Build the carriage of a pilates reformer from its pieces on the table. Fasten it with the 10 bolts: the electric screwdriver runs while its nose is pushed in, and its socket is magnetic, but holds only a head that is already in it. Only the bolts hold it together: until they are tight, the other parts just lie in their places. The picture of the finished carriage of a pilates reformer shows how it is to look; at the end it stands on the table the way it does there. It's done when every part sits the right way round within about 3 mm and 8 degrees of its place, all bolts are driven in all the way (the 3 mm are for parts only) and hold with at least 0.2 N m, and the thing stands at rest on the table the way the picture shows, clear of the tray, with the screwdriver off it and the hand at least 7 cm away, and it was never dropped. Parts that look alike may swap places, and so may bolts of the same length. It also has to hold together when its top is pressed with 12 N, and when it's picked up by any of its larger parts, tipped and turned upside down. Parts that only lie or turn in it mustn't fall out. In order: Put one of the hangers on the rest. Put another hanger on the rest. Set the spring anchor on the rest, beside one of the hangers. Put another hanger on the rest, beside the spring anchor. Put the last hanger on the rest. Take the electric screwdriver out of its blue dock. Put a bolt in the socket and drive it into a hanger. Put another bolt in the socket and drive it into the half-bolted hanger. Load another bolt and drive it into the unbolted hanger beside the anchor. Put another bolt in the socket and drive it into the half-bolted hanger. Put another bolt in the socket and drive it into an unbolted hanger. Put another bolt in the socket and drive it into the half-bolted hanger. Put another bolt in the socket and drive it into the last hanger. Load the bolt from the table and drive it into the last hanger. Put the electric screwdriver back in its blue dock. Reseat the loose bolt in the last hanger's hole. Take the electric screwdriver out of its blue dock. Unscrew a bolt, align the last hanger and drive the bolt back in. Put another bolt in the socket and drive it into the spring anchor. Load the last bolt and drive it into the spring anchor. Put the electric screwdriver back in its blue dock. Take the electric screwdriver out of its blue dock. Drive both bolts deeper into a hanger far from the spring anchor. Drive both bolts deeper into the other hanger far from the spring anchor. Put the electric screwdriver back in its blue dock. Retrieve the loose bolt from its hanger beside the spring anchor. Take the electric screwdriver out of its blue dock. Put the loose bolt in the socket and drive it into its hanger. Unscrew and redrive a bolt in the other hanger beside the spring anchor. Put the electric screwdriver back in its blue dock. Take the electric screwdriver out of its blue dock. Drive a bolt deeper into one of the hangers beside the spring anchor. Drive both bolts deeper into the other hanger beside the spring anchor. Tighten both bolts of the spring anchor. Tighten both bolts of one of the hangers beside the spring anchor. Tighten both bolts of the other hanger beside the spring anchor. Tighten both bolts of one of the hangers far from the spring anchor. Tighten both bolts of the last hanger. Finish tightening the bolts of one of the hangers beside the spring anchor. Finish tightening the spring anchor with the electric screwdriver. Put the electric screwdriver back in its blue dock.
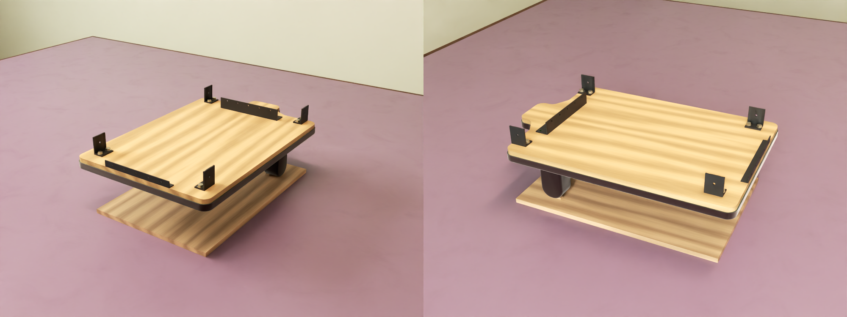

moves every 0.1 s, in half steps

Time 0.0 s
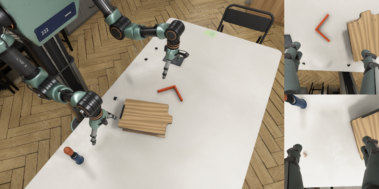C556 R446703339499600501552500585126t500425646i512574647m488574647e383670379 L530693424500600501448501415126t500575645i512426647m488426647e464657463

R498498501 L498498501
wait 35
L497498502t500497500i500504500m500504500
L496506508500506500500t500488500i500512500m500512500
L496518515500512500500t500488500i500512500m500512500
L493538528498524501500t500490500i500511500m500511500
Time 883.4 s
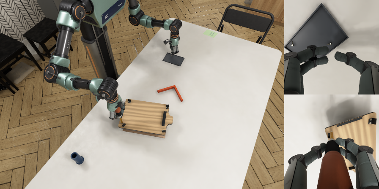C556 R458720369502600500545499589019t500482645i512516646m488518646e386676403 L547762525501600500469500595011t500514630i512486631m488486631e480711566

hold
hold
hold
hold
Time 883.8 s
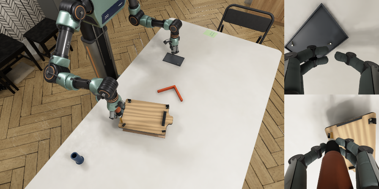C556 R458720369502600500545499589019t500482645i512516646m488518646e386676403 L547762525501600500469500595011t500514630i512486631m488486631e480711566

R500492503
R497484502
R497474502
R497468502
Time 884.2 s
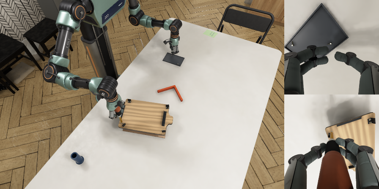C556 R458718369502600500545499589019t500482645i512516646m488518646e385674402 L547762525501600500469500595011t500514630i512486631m488486631e480711566

R500470503
R498482504
hold
hold
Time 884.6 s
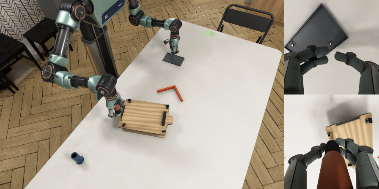C556 R458715369502600500545499589019t500482645i512516646m488518646e385672401 L547762525501600500469500595011t500514630i512486631m488486631e480711566

R500496503
hold
hold
hold
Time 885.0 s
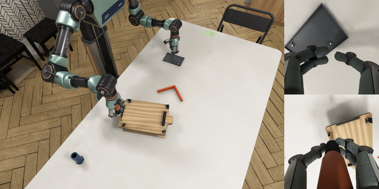C556 R458715369502600500545499589019t500482645i512516646m488518646e385672401 L547762525501600500469500595011t500514630i512486631m488486631e480711566

hold
Rm500473488
hold
hold
hold
hold
hold
hold
hold
hold
hold
Rt500531483
hold
hold
hold
hold
hold
hold
hold
hold
hold
hold
hold
hold
hold
hold
hold
hold
hold
hold
hold
hold
hold
hold
hold
hold
hold
hold
Rm500473487
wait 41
R498492504
R500488503
R500480503
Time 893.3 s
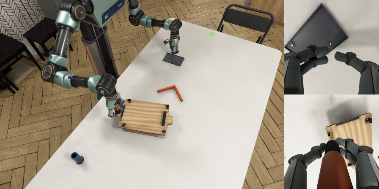C556 R458714369502600500545499589019t500482645i512516646m488518646e385672400 L547762525501600500469500595011t500514630i512486631m488486631e480711566

R500470503
R497466502
R497468502
R497476502
